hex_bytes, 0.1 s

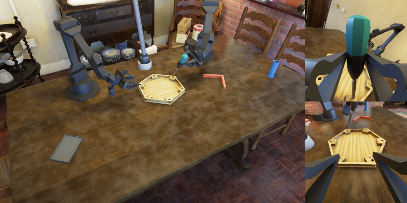R -100 745 1028, 81 47 35, 40 -1 -91, 66. L 175 680 1138, -79 5 -61, -57 -43 70, 34. Camera 1619, 0 66 75, 100 0 0

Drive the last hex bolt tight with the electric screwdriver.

80080080080080080001984080F812814805836A4E
